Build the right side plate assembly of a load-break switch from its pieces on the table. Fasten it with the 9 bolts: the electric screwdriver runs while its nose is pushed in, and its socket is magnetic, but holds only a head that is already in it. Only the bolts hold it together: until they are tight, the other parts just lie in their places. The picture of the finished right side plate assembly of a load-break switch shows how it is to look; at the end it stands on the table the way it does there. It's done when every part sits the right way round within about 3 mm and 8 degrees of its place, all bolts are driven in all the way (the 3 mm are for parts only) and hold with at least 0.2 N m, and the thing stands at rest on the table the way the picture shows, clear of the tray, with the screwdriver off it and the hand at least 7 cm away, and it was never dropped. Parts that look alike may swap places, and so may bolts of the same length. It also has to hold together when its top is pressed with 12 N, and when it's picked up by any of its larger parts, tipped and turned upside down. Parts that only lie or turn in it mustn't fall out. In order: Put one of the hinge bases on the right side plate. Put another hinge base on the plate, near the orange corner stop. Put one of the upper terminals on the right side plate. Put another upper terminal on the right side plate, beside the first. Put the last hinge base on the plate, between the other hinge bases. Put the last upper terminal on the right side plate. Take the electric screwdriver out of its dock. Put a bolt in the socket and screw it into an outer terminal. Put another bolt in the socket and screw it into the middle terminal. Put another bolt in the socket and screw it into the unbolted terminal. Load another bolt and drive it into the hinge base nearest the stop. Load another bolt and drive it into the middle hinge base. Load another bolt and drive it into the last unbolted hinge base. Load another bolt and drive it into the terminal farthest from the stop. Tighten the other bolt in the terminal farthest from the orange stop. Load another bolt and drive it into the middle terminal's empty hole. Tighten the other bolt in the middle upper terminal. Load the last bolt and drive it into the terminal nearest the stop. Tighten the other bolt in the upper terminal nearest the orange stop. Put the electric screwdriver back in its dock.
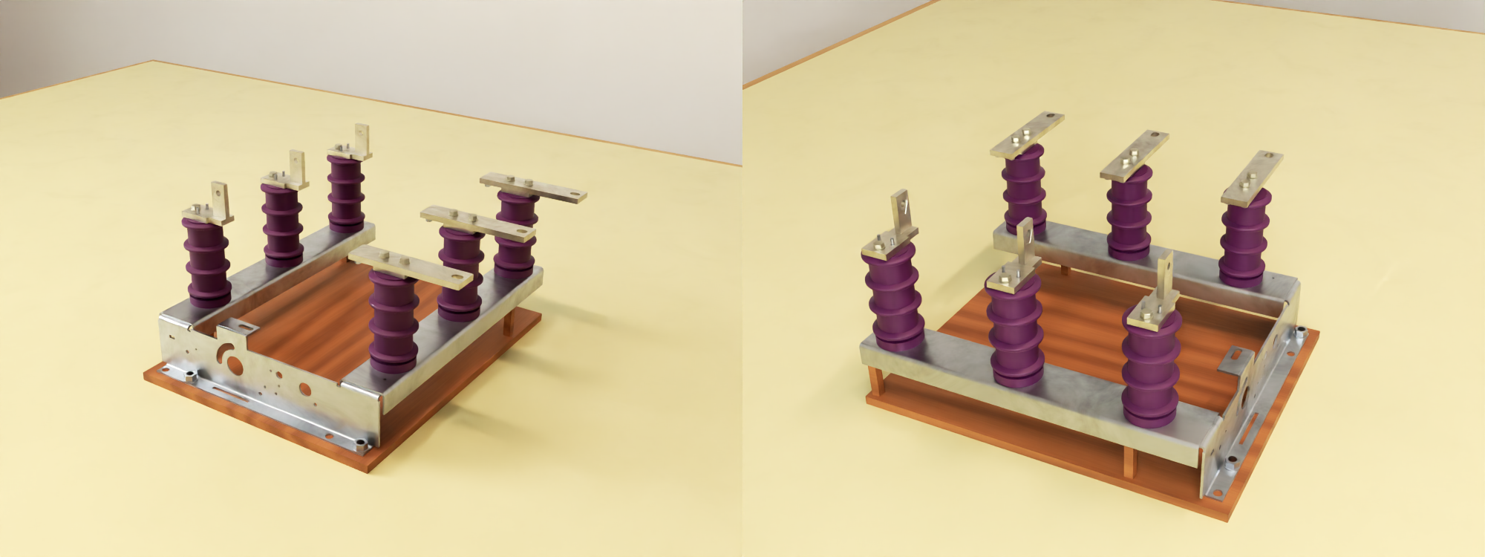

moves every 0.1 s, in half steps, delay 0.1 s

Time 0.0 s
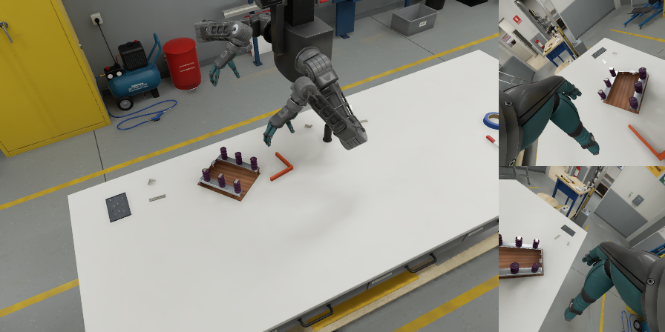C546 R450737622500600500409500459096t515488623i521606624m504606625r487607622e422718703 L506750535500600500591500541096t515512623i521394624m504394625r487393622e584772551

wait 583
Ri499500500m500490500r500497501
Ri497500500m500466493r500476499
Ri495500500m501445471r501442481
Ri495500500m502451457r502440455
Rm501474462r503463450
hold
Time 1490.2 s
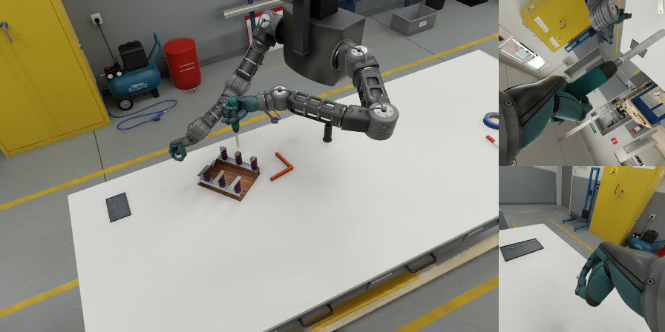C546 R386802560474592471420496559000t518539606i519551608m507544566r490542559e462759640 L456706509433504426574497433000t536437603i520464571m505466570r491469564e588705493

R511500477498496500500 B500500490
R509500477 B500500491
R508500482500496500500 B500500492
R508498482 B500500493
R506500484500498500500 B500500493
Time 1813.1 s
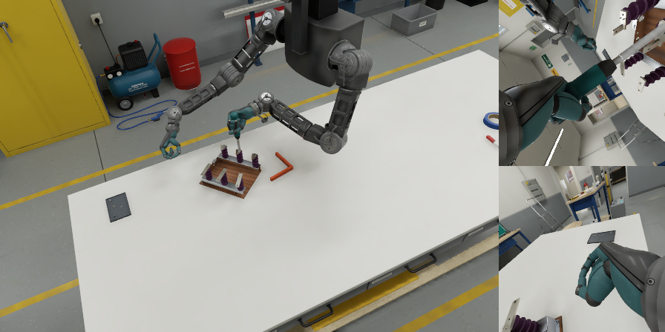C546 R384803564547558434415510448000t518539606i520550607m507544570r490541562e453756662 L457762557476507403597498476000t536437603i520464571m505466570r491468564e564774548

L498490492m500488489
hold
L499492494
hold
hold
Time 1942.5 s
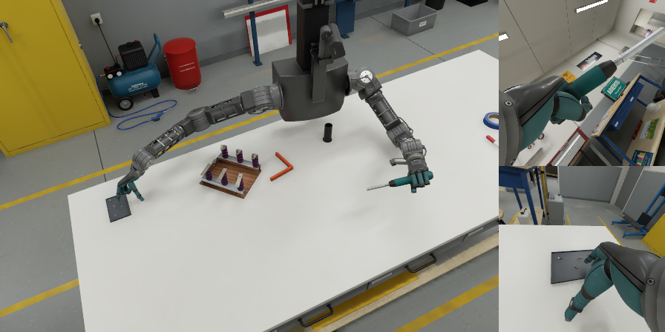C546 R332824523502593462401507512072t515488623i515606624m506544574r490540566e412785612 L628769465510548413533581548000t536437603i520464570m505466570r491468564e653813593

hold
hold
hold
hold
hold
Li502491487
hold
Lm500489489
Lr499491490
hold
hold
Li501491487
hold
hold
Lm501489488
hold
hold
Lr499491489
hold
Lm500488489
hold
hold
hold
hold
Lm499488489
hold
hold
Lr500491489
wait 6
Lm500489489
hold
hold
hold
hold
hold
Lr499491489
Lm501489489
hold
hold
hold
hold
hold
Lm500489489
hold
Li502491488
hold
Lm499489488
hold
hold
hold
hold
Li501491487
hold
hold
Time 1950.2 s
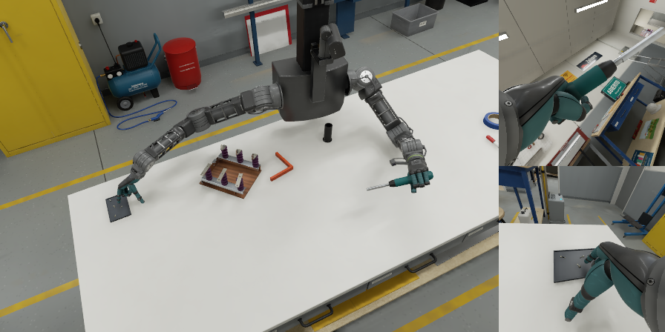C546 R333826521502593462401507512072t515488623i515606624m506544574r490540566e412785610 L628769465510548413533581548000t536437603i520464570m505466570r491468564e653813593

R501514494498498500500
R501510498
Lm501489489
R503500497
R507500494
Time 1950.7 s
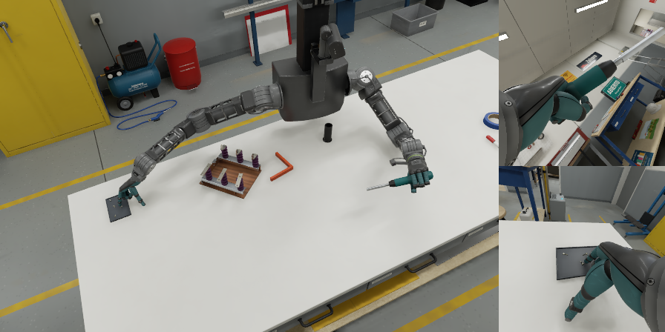C546 R333829520502592462401507511072t515488623i515606624m506544574r490540566e412785610 L628769465510548413533581548000t536437603i520464570m506466570r491468564e653813593

R509500494
R509502494
R509502494
R508500492 Lm500489489
R506500492
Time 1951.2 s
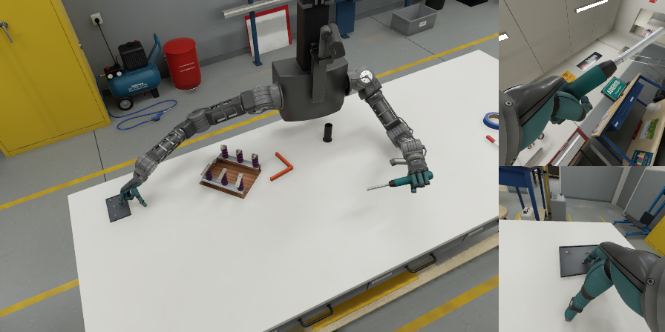C546 R335829518502592461401507511072t515488623i515606623m506544574r490540566e412785610 L628769465510548413533581548000t536437603i520464570m506466570r491468564e653813593

R506500492i501499500 Lm499489489
R506500490
R504500491
R504500491
R501500489
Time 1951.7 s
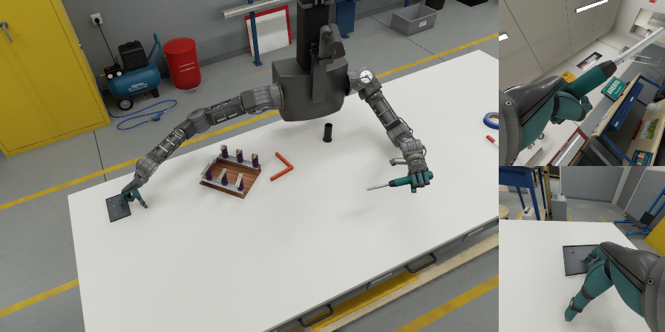C546 R337829516502592462401507511071t515488623i516605623m506544574r490540566e412784609 L628769465510548413533581548000t536437603i520464570m505466570r491468564e653813593

R501500489
R502500491
R500500492
hold
R499500494
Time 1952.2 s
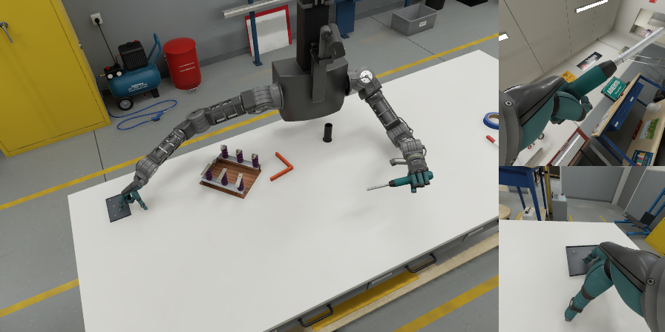C546 R337829514502592462401507511072t515488623i516605623m506544574r490540566e412783606 L628769465510548413533581548000t536437603i520464570m505466570r491468564e653813593

R499500494
R501498494
R501498494
R499500494
Li502492486
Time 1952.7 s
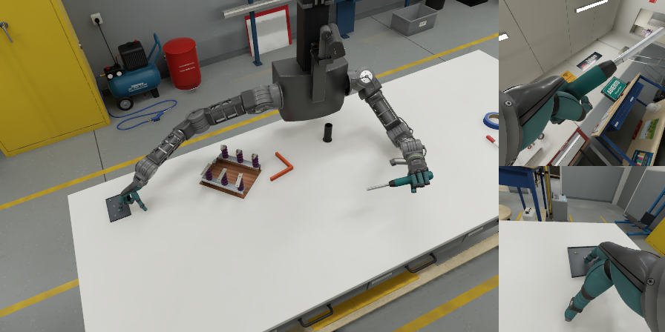C546 R337829513502592461401507511072t515488623i516605623m506544574r490540566e412782605 L628769465510548413533581548000t536437603i520464570m505466570r491468564e653813593

R497500497
R497500497
R499500496 Lm500489489
R499498496
R499492496
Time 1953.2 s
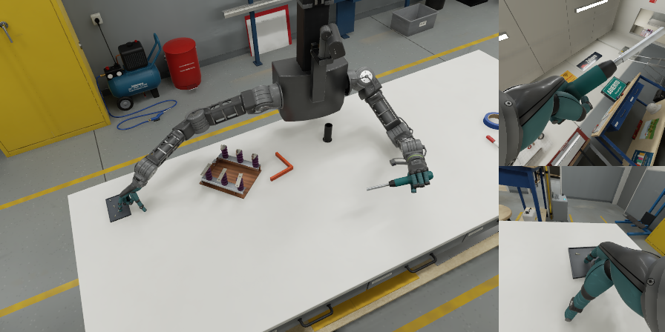C546 R336829512502592462401507511072t515488623i516605623m506544574r490540566e411781604 L628769465510548413533581548000t536437603i520464570m505466570r491468564e653813593

R500484498
R496478501t500515502i499484500 Li501491487
R487478505503496503500i499481496
R473482509506490507500i499483491
R460494512507486511500i501486484
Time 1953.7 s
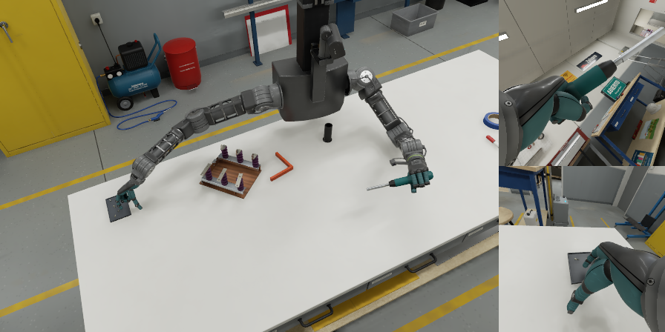C546 R334824512501593463400505509051t515500625i515588621m506544574r490540566e411780603 L628769465510548413533581548000t536437603i520464570m505466570r491468564e653813593

R454502513507484511500i501489488e499480488
R452504514507484513500t500500497i502490493
R456504513507484513500t500504493i501491499
R466504511506488509500t501510486i502488500 Lm501489488
R477500508503494505500t501511483i502489500
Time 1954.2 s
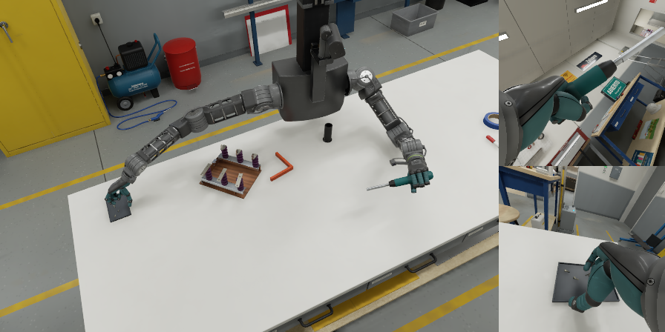C546 R322825516497595469400495494035t515507621i517570608m506544574r490540566e411775599 L628769465510548413533581548000t536437603i520464570m505466570r491468564e653813593

Rt501510488i501495500
Rt501509494i500496500
Rt501511499
Rt501511500 Lm500488489
Rt501511500
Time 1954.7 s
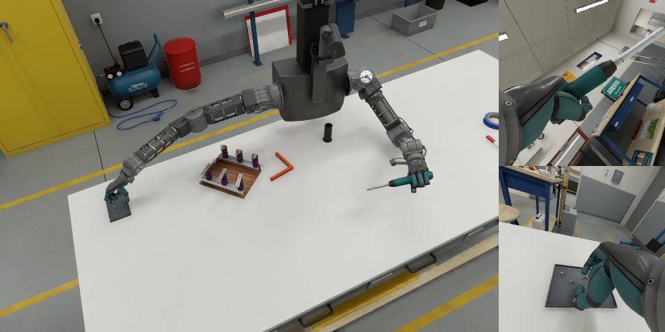C546 R320825517496595470401493492013t517524607i518561608m506544574r490540566e411773598 L628769465510548413533581548000t536437603i520464570m506466570r491468564e653813593

Rt500501498i501496498
Rt500505496i501491495m500500497r500500497
Rt501509495i503487493 Lm499488489
Ri502491495m500500497r500500497
Rt501505499i500498500m500500497r500500497 Lr499491490
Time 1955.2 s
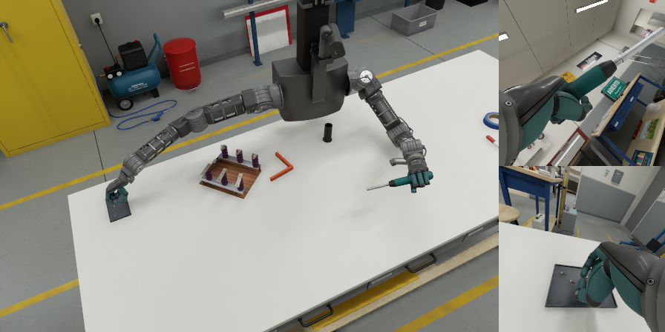C546 R320825517496595470401493492000t518536603i521550602m506544571r490541563e411773598 L628769465510548413533581548000t536437603i520464570m505466570r491468564e653813593

Rt499497504i497511506m500500503r500500503
hold
Ri498508503m500500504
Rt500498501
hold
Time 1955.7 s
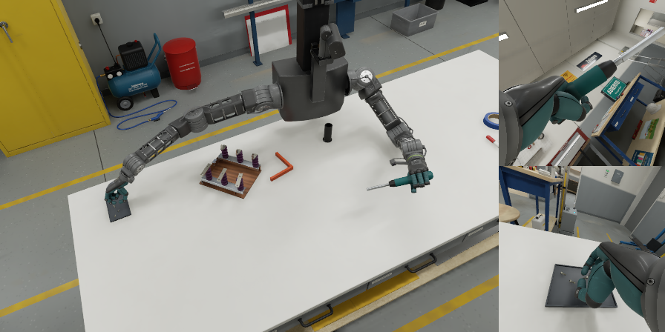C546 R320825517496595470401493492002t517534606i518560608m506543574r490540566e411773598 L628769465510548413533581548000t536437603i520464570m505466570r491468564e653813593

hold
hold
hold
hold
Lm500489489
hold
hold
hold
hold
hold
Lm501489489
hold
Lr500491489
hold
hold
Lr499491489
hold
Lm499489488
hold
hold
hold
hold
Lm500488489
hold
Li502491488
hold
hold
hold
hold
Li501491487
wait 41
Lm501489488
hold
hold
hold
hold
Lm500488489
hold
hold
Lm499489489
hold
hold
Li501492486
